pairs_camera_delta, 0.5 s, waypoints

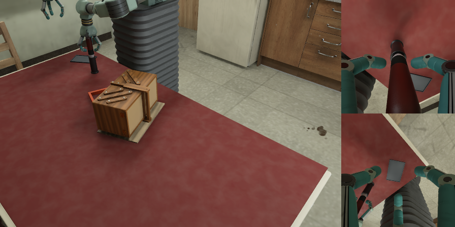R -705 -595 1671, 0 79 61, 45 -54 71, 70, tips 0 -43 146, 37 21 146, -37 22 146. L -464 -371 1616, -3 81 58, -78 34 -53, 49, tips 0 33 134, 28 -15 134, -28 -15 135. Base. Camera 835, -1 -79 -61

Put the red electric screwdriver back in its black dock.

R: position x=+0 y=+0 z=+0 grip=+1 thumb thumb_x=+0 thumb_y=+0 thumb_z=+0 index index_x=+1 index_y=+0 index_z=+0 middle middle_x=+0 middle_y=+0 middle_z=+0 | L: position x=+0 y=-16 z=-12 grip=+12 thumb thumb_x=+0 thumb_y=+4 thumb_z=+6 index index_x=+5 index_y=-4 index_z=+7 middle middle_x=-6 middle_y=-4 middle_z=+7 | base forward=+0 left=+0 turn_left=+0.0
